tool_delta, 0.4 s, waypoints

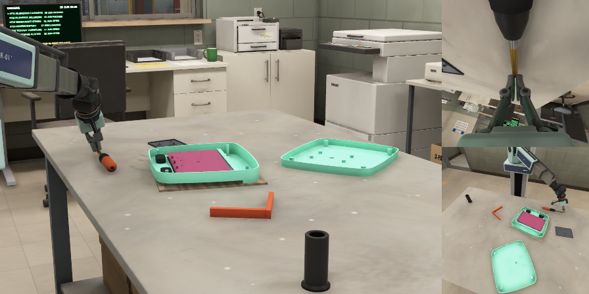R -383 442 1884, 1 84 55, -90 24 -36, 2. Base. Camera 473, 0 23 97, 100 1 0

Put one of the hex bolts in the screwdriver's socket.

R501505500534505483498 B500500500
